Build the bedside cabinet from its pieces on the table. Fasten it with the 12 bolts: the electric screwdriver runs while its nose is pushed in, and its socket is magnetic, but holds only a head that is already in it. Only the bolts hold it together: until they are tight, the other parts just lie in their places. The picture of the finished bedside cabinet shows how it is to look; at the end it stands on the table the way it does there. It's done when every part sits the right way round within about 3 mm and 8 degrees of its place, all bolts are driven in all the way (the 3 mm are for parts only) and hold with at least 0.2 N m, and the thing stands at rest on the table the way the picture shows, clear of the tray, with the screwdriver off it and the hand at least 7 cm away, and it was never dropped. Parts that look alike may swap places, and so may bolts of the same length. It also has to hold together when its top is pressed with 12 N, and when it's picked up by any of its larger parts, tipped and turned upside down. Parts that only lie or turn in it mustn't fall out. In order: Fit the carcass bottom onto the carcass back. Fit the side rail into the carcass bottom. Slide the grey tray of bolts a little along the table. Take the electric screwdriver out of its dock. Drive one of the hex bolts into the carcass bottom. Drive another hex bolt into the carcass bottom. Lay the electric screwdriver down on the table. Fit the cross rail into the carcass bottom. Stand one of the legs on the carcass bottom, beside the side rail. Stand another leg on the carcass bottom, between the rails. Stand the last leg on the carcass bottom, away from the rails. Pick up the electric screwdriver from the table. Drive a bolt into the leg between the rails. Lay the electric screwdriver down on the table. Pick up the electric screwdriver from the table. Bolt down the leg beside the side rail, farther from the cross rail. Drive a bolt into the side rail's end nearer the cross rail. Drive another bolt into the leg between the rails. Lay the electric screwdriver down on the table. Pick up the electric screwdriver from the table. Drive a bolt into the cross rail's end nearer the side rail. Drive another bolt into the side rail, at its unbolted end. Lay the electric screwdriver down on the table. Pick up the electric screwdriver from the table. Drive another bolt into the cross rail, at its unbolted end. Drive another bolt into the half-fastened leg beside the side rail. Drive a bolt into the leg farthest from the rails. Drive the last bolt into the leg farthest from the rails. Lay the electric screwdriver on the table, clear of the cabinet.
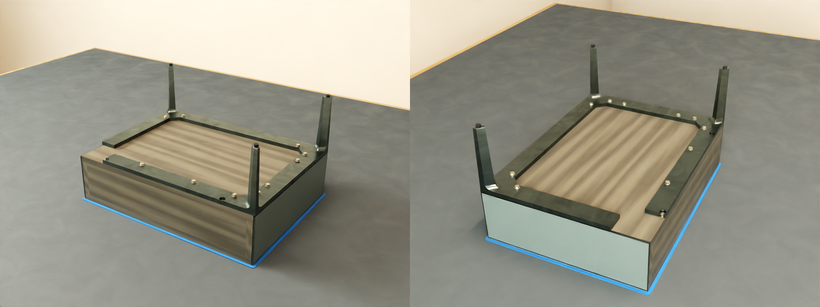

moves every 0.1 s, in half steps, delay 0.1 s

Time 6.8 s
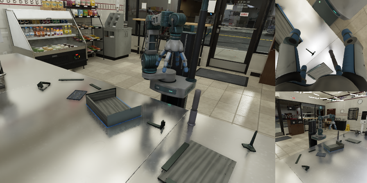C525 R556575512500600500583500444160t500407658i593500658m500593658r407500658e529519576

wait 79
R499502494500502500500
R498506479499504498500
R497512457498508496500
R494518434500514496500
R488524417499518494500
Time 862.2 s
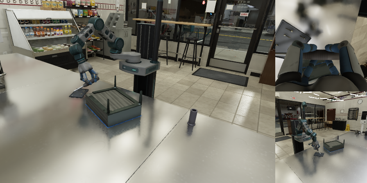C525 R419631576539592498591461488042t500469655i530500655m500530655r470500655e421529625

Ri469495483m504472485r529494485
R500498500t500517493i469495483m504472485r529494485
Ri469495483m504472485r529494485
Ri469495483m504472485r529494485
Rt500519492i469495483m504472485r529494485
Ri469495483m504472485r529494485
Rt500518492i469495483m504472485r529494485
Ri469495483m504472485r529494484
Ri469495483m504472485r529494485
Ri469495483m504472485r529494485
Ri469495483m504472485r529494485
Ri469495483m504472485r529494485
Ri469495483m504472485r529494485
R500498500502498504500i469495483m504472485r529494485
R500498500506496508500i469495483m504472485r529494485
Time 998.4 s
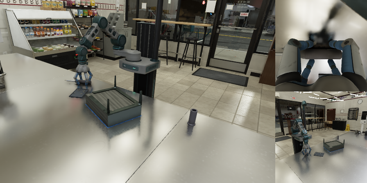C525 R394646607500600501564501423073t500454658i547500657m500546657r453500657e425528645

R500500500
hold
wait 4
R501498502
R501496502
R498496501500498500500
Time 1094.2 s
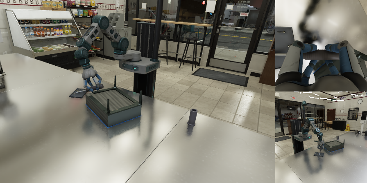C525 R430636556532595499564478427041t500469655i530500655m500529655r471500655e435524600

Rm506468482
Rm506468482
Rm506468482
Rm506468482
Rm506468482
Rm506468482
R497498499500502500500m506468482
R491498496500506500500m506468482
R485496492499508498500m506468482
R486494494500506496500m506468482
R488490499500502496500m506468482
R494494501m506468482
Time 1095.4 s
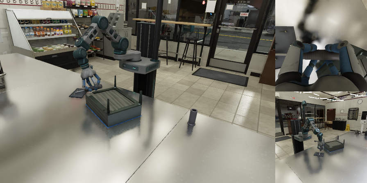C525 R427635554533594497560477424041t500469655i530500655m500529655r470500655e433526600

R496496502499500498500m506468482
R498498501m506468482
Rm506468482
Rm506468482
Rm506468482
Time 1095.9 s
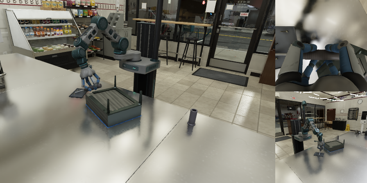C525 R427635554534594497560476424041t500469655i530500655m500529655r470500655e432526601

Rm506468482
Rm506468482
Rm506468482
Rm506468482
Rm506468482
Rm506468482
Rm506468482
Rm506468482
Rm506468482
R499498498507498501500m506468482
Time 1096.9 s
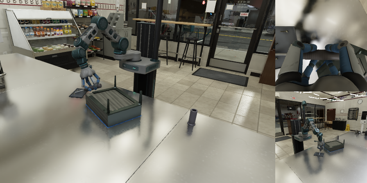C525 R427635555534594497560476424041t500469655i530500655m500529655r470500655e432526601

R499498498513496500500m506468482
R501498497517494498500t501520491m506468482
R500498500517494498500t501520491m506468482
R500498500515494499500m506468482
R502498499513494500500m506468482
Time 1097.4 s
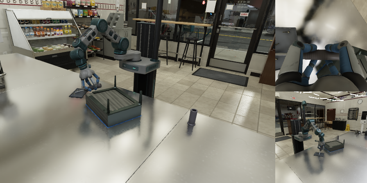C525 R427635555535593510563484424041t500469655i530500655m500529655r470500655e433531595

R502498499509496500500m506468482
Rm506468482
Rm506468482
Rm506468482
Rm506468482
Rm506468482
Rm506468482
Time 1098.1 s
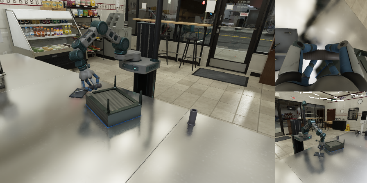C525 R427635555535592516565488425041t500469655i530500655m500529655r470500655e433533594

Rm506468482
Rm506468482
Rm506468482
Rm506468482
Rm506468482
Rm506468482
R502496499m506468482
R505494497m506468482
R508490498i468500483m506468482
R511486499501500502500m506468482
R515484499m506468482
R519484497500500504500m506468482
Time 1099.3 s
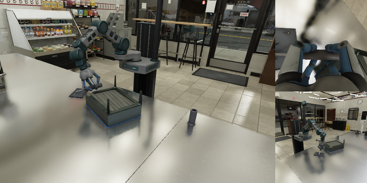C525 R429633554535592516565489425041t500469655i530500655m500529655r470500655e434531594

R519488497500500504500m506468482
R520490499500500504500m506468482
R515492499m506468482
R510492497501500502500m506468482
R506496499501500502500m506468482
